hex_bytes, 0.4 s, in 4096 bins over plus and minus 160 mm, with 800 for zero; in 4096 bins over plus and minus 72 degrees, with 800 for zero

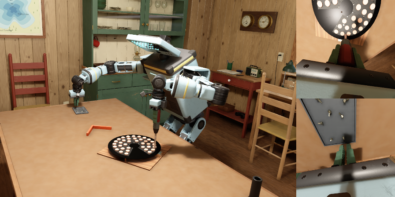R -531 687 2013, -13 97 20, -84 0 -54, 8. L 77 515 1329, 0 100 1, 45 -1 89, 32. Base. Camera 719, 2 29 96, 100 -6 0

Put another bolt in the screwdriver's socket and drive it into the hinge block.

800800800800800800EB68007F8849800800800FFF800800800
